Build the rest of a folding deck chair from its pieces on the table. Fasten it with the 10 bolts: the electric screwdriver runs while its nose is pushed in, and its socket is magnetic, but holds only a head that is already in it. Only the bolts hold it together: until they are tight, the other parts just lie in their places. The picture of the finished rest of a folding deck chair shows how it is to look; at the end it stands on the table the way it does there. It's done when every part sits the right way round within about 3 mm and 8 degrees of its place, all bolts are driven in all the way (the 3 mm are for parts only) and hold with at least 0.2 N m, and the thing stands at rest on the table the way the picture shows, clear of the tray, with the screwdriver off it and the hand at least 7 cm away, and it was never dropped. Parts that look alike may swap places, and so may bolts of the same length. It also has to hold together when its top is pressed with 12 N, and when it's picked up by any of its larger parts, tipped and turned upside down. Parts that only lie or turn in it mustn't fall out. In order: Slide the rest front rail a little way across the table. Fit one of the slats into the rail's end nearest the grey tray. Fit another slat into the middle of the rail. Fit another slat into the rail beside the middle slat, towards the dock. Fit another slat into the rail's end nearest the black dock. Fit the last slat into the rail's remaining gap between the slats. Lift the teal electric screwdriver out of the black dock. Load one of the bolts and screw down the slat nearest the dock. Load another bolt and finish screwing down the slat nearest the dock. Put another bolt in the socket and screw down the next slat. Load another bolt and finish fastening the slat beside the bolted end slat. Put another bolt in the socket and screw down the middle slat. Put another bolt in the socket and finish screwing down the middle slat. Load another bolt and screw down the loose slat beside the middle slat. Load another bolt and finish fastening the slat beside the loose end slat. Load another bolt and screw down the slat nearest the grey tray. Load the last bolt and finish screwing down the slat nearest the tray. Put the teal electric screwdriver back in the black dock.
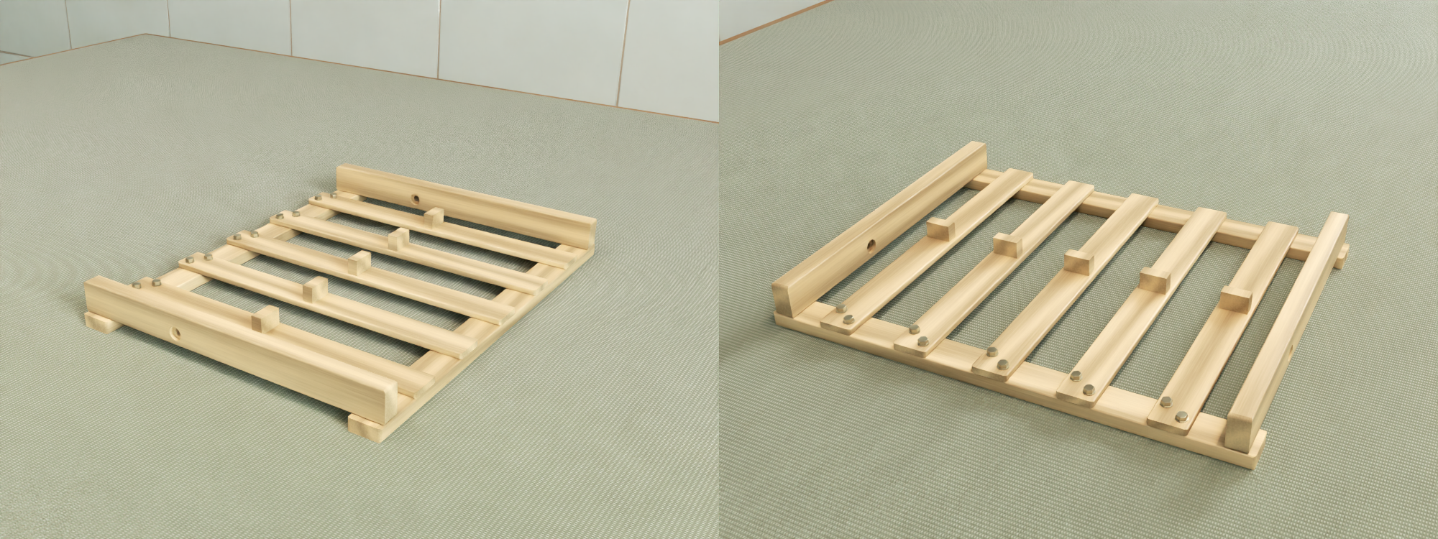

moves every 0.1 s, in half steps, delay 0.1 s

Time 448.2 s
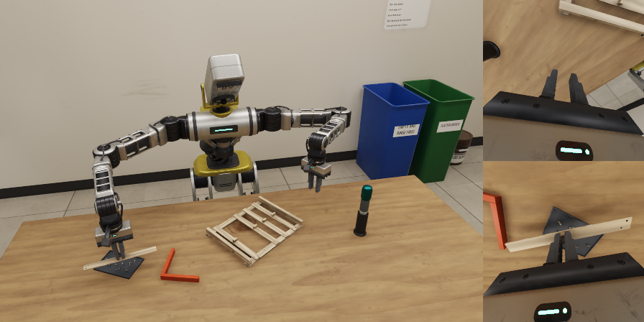C530 R393714469499600500406499466007e372653538 L572702543501600500433500574024e609651605

R500500500500502500500
hold
R500500500 L498500500
hold
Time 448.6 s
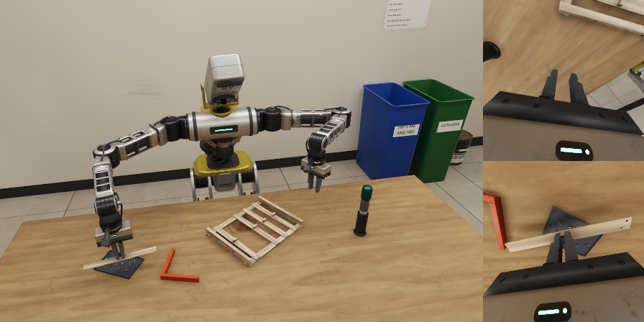C530 R393714469499600500406499467007e372653538 L572702543501600500433500574024e609651604

R500500500 L500500500
hold
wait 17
R506500501
R523500508500498500500
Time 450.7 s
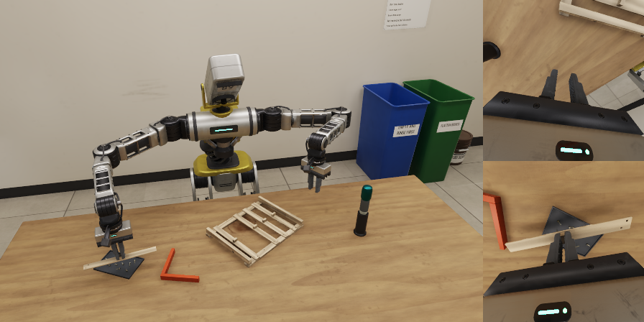C530 R393714469499600500406499467007e372653538 L572702543501600500433500574024e609651604

R545498516500494500500
R572498525500482500500
R589498531500470500500
R597498533500456500500
